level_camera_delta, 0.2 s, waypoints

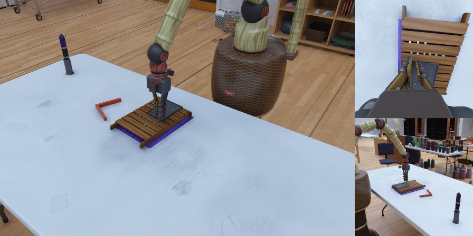R -76 747 1093, -1 100 0, -84 -1 55, 11. Base. Camera 828, 0 58 82, 100 0 0

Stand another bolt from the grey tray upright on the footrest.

R500500504500522500500 B500500500
